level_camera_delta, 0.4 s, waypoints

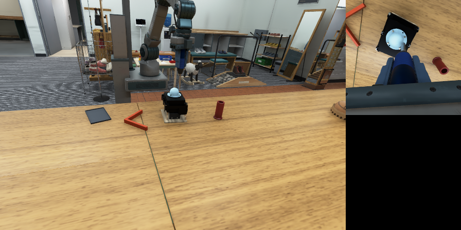R 49 185 861, 0 100 0, 75 1 66, 33. Base. Camera 458, 3 47 88, 100 -6 0

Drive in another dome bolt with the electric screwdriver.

R508502473501500499467 B500500501
